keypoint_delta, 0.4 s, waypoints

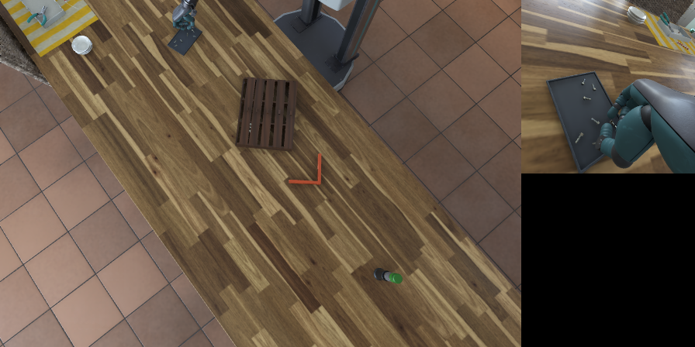R -365 1413 982, 17 97 -16, -99 17 -2, 0, tips 18 35 104, 18 61 105, 6 36 87, -9 31 78, -18 33 70. Base. Camera 1434, -2 98 21, 100 2 0

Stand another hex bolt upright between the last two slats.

R501505500503499501495500501t500500500i500500500m500500500r500500499l500500500 B500500500
